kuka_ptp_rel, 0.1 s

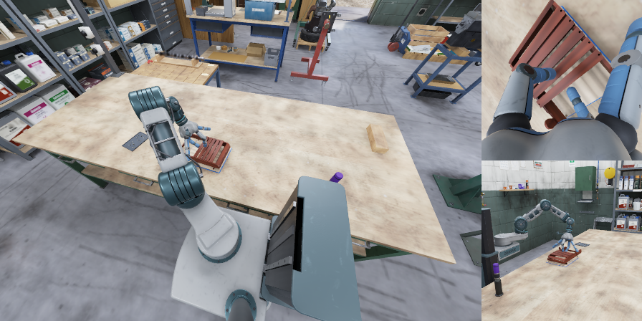R joints 34 14 49 84 39 61 -76, 341 -446 82, -44 4 -90, 89 -7 -44, 36, tips 0 -27 158, 124 0 138, 0 27 158, -124 0 138. Torso joints 577. Base. Head -75 54. Camera -41 92 779, 15 -57 -81, -97 -26 0

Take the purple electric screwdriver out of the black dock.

PTP_REL {A1 -0.01, A2 -0.01, A3 -0.10, A4 0.05, A5 0.05, A6 0.04, A7 -0.04}
